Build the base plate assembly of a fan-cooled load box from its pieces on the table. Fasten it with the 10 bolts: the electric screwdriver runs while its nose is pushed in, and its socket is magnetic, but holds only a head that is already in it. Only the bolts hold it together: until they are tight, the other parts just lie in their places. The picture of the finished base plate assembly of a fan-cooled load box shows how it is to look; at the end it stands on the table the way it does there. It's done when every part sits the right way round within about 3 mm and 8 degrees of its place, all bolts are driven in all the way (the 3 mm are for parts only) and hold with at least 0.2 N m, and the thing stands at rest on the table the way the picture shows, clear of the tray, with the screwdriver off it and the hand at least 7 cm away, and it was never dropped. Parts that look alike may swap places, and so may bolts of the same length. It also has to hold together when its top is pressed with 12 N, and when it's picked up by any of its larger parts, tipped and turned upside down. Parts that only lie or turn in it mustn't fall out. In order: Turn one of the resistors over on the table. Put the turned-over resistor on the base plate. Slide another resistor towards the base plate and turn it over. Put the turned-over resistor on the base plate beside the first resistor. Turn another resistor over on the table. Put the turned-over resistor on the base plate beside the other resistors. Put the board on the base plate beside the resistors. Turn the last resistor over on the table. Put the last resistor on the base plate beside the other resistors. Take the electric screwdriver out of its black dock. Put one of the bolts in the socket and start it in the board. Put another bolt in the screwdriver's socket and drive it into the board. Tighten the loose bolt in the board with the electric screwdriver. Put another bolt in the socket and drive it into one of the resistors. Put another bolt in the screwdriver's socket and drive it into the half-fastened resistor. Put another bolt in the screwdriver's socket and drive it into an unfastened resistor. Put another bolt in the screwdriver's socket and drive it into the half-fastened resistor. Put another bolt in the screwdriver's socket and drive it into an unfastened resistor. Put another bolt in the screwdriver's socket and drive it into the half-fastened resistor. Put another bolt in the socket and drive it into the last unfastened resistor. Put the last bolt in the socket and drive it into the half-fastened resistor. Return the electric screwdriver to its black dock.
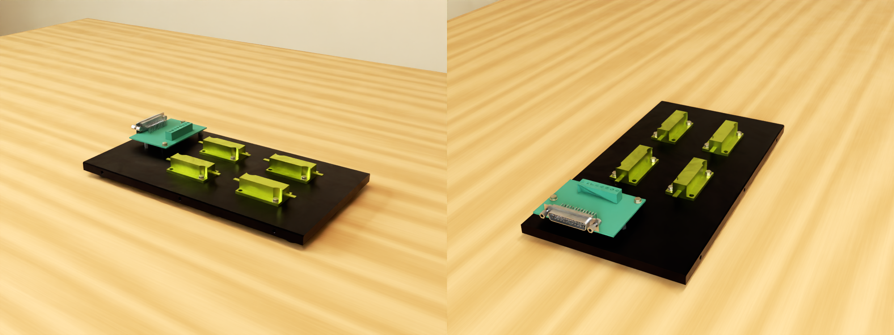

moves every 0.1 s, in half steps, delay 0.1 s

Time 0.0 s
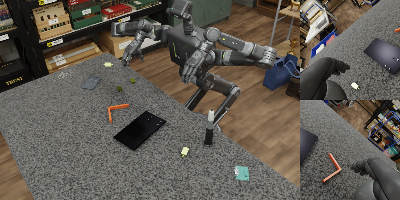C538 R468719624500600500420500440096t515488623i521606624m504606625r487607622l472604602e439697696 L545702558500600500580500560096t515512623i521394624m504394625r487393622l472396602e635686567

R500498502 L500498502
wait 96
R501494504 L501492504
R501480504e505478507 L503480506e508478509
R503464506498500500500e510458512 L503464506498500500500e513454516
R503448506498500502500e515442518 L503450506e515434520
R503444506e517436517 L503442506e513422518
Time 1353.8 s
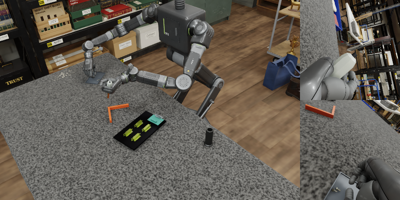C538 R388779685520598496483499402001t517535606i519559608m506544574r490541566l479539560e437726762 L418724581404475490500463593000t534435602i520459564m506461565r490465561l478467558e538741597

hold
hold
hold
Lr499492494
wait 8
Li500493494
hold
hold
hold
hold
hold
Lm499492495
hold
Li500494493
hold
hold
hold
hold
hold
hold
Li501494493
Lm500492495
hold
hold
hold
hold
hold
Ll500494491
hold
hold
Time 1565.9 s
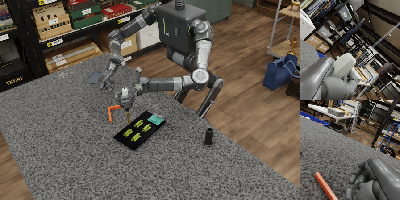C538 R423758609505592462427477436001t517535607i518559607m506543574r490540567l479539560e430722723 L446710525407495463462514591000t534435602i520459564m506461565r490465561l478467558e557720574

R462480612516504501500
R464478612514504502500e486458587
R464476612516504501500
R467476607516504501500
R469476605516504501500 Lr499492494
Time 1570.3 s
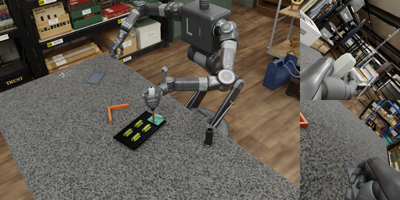C538 R433746690499600500418500442001t517535607i518559607m506543574r490540567l479539560e475694780 L478710525406495465465515593000t534435602i521459564m505461565r490465560l478467558e591720570

Li500493494
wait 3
L506496499
L516496497
L534498494500496500500
L560498492500492500500
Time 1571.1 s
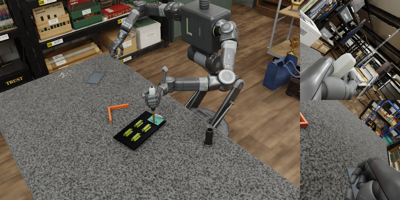C538 R433746690499600500418500442001t517535607i518559607m506543574r490540567l479539560e475694780 L479710525406495465465515592000t534435602i520459564m505461565r490465560l478467558e592720570

L582498490500490498500
L597496488500490498500m500492494
L606498488500490500500
L609500488500488500500r500492494e590478491
L609502486500488500500i500494493m500492495
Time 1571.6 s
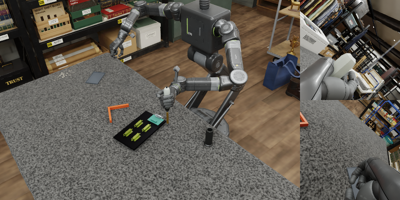C538 R433745690499600500418499442001t517535607i518559607m506543574r490540567l479539560e475694780 L499710522409495458458515589000t534435602i520459564m506461565r490465560l478467558e608720568

L607502484500488500500
L607500484500488500500
L605498482500488498500r499492495l501493492
L606496480500488498500
L604496480502488500500
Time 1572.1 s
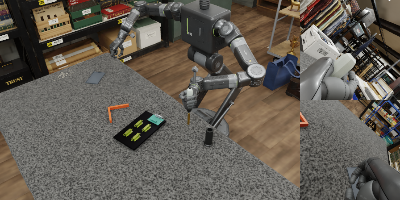C538 R433745690499600500418499442001t517535607i518559607m506543574r490540567l479539560e475694780 L526711518414495448448515584000t534435602i520459564m506461565r491465560l478467558e630712568

L599496483502488500500
L589502485500490500500r498492495l500494492
L571510488500492498500
L539518493500494498500
L512518498l500494492
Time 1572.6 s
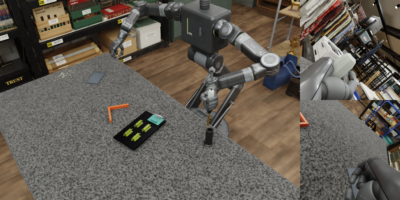C538 R433745690499600500418499442001t517535607i518559607m506543574r490540567l479539560e475694780 L550712513419495441441515579000t534435602i520459564m506461565r490465561l478467558e646699571

L500512500i501494493
hold
L500498500
Lr499492494
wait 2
Li500493494m499491496
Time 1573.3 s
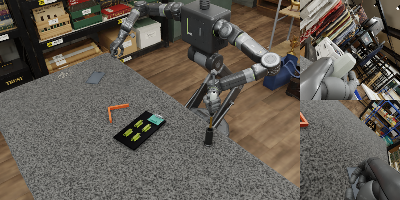C538 R433745690499600500418499442001t517535607i518559607m506543574r490540567l479539560e475694780 L552715513420495440440515579000t534435602i521459564m506461564r490465560l478467558e646699571

hold
hold
hold
Ll500494493
hold
Lm500492495
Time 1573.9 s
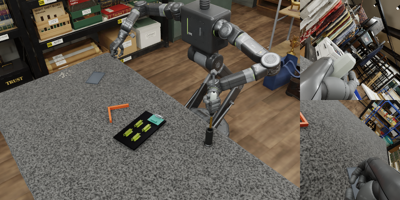C538 R433745690499600500418499442001t517535607i518559607m506543574r490540567l479539560e475694780 L552715513420495440440515579000t534435602i520459564m505461565r490465560l478467558e646699571

hold
hold
hold
Lr500492495
hold
hold
hold
Li501494493
Lr499492494
hold
Ll500494492
hold
Lr498492494
hold
hold
hold
hold
Lm500492495r499492495
hold
hold
Li500493493
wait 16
Lr500492494
hold
hold
hold
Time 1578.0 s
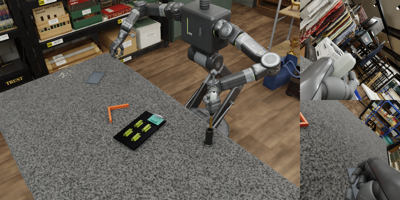C538 R433745690499600500418499442001t517535607i518559607m506543574r490540567l479539560e475694780 L552715513420495440440515579000t534435602i520459564m506461565r491465560l478467558e646699571

Lr499492494
hold
hold
Lr498492494
hold
hold
hold
hold
Lr499492495
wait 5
Lm499492495
hold
L498498502
L497500505
L497506505502500500500
L497516505
L498530502i501493494
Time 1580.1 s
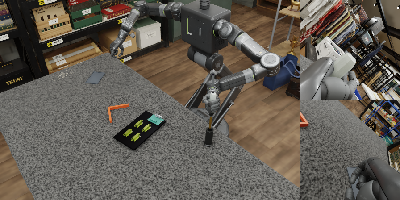C538 R433745690499600500418499442001t517535607i518559607m506543574r490540567l479539560e475694780 L551716513420496440440514579000t534435602i520459564m505461565r490465560l478467558e646700571

L496544503
L496554501
L496562503e482530499
L499562504m500492495
L499558504
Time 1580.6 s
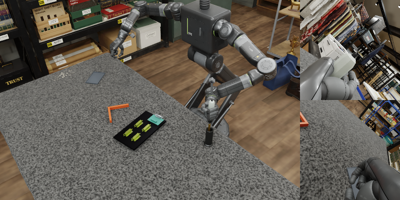C538 R433745690499600500418499442001t517535607i518559607m506543574r490540567l479539560e475694780 L550729513420496440440514579000t534435602i521459564m505461565r490465560l478467558e643706571

L500546502
L502532500
L502514500r500492494
Li500494493
hold
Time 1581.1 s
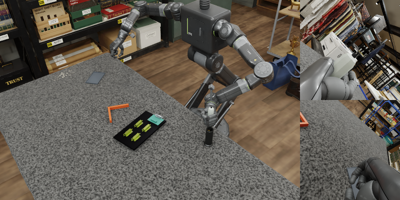C538 R433745690499600500418499442001t517535607i518559607m506543574r490540567l479539560e475694780 L551739514420495440440514579000t534435602i521459564m505461565r491465560l478467558e640712572

hold
L500498500m500492495
Lr499492494
hold
hold
Lr498492495
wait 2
L502500500
L502502500
hold
L500502502
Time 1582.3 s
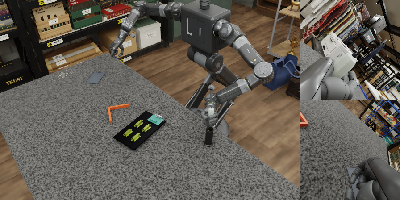C538 R433745690499600500418499442001t517535607i518559607m506543574r490540567l479539560e475694780 L551739513420496440440514579000t534435602i520459564m506461565r490465560l478467558e640712572

L500504502
L500506500
L500504500
L500504500
L500504502
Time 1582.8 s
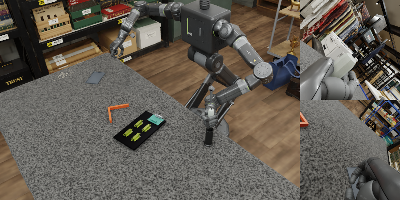C538 R433745690499600500418499442001t517535607i518559607m506543574r490540567l479539560e475694780 L551741513420496440440514579000t534435602i520459564m506461565r490465560l478467558e640713572

L500504502
L500502502
L500504502
L500504502500500500500
L500504502r500492494
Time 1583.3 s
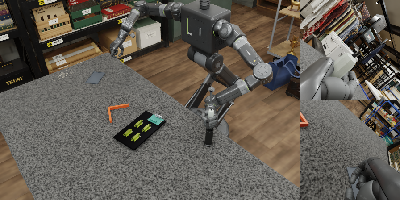C538 R433745690499600500418499442001t517535607i518559607m506543574r490540567l479539560e475694780 L551742513420496440440514579000t534435602i520459564m506461565r490465560l478467558e639714572

L500502502i500493494
hold
L498500500
hold
hold
L498498502
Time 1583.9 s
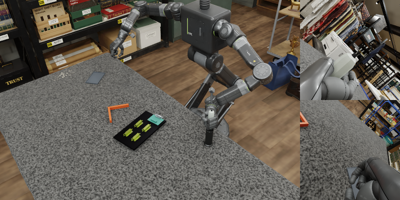C538 R434745690499600500418499442001t517535607i518559607m506543574r490540567l479539560e475694780 L551743513420496440440514579000t534435602i520459564m506461565r491465560l478467558e639714572

Lr498492495
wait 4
Li501494493
Lt500501502i500501503m500499500r500499499l500498498
Lt499512511i500507521m500501510r500500503l501499500
Lt494538523i501488551m499488540r500499528l501502510
Lt486558522i502452558m499457556r498476553l498488538
Lt487559511i503436541m498435548r497435555l494453548
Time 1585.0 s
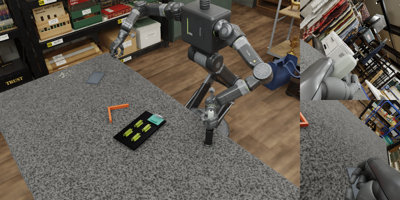C538 R434745690499600500418499442001t517535607i518559607m506543574r490540567l479539560e475694780 L552743514420496440440515579000t535449614i520465586m506462578r490467568l478468562e640714572

Lt487540500i500445510m499444522r498436534l492428531
Lt491523495r499456509l496440506
Li499490497m500489499r500484499l501474495
Lr500490498l502493497
Ll501497498
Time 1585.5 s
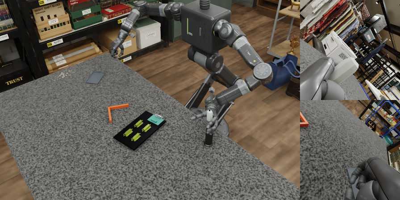C538 R434745690499600500418499442001t517535607i518559607m506543574r490540567l479539560e475694780 L552743514420496440440514579096t516510623i521398626m504396626r488401623l471400604e640714572

Lt500501500r500495499l500496498
hold
hold
L498500500
L500500502
L507500507
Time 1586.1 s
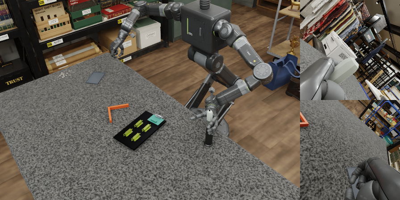C538 R434745690499600500418499442001t517535607i518559607m506543574r490540567l479539560e475694780 L552744514420496440440514579096t515512623i521396625m504394625r488393622l472396602e640714572

L514500514
L528500522
L542500532
L557502539
L569502549
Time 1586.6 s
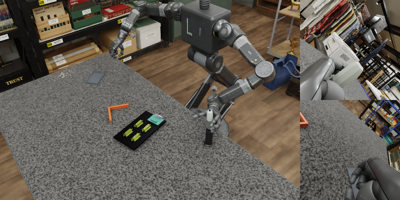C538 R433745690499600500418499443001t517535607i518559607m506543574r490540567l479539560e475694780 L557744518420496440440514579096t515512623i521396625m504394625r488393622l472396602e643711573

L573502551
L569500549
L553500540
L535500529
L519502517
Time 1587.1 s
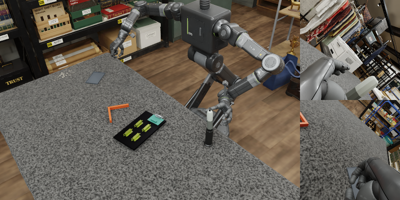C538 R434745690499600500418499442001t517535607i518559607m506543574r490540567l479539560e475694780 L574744530420496440440514579096t515512623i521396625m504394625r488393622l472396602e651701575

hold
hold
hold
hold
hold
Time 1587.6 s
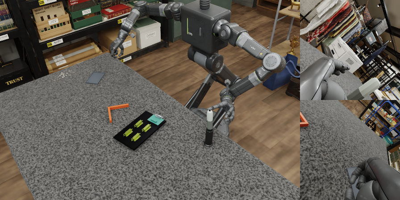C538 R434745690499600500418499442001t517535607i518559607m506543574r490540567l479539560e475694780 L576745532420496440440514579096t515512623i521396625m504394625r488393622l472396602e652700575

hold
hold
hold
hold
hold
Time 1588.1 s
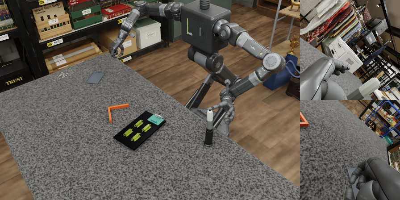C538 R434745690499600500418499442001t517535607i518559607m506543574r490540567l479539560e475694780 L576745532420496440440514579096t515512623i521396625m504394625r488393622l472396602e652700575

done
